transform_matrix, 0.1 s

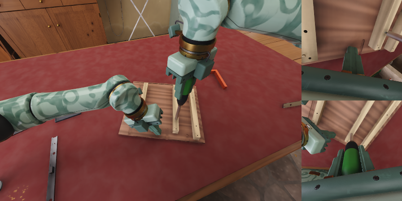R 457 -136 944, -1 -1 -100, 50 -87 0, 30. L 425 -63 782, -15 -48 -87, -26 -83 50, 0. Base. Head -8 50. Camera 216 -10 1209, 64 -9 -77, -13 -99 0
right matrix: 0.867 0.499 -0.009 0.457 0.499 -0.867 -0.006 -0.136 -0.010 0.001 -1.000 0.944; gripper: 0.030
left matrix: 0.954 -0.262 -0.148 0.425 -0.301 -0.826 -0.476 -0.063 0.002 0.498 -0.867 0.782; gripper: 0.000
base: 0.000 0.000 0.000
head: -0.133 0.874

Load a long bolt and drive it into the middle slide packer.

right matrix: 0.867 0.499 -0.008 0.457 0.499 -0.867 -0.007 -0.136 -0.011 0.002 -1.000 0.943; gripper: 0.020
left matrix: 0.954 -0.260 -0.150 0.424 -0.300 -0.828 -0.473 -0.063 -0.001 0.496 -0.868 0.779
head: -0.131 0.874
